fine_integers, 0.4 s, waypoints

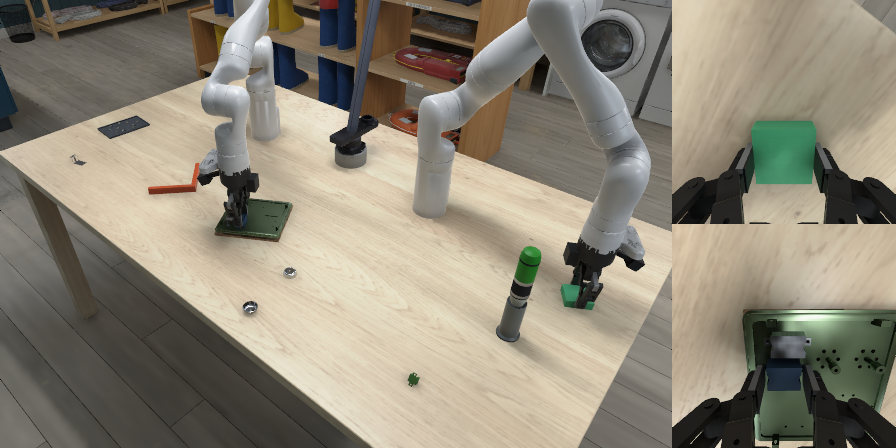R 454 9 47, 0 -1 -100, -86 -51 0, 38. L 139 767 27, -1 0 -100, 86 51 -1, 53. Camera 1103 897 831, -60 -52 -61, -66 75 0
45440,863,4723,27269,-15431,124,3779,13924,76651,2737,-15576,-27253,88,5328

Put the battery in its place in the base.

45557,808,6126,27264,-15430,125,3782,14106,75780,5645,-15599,-27279,47,4346
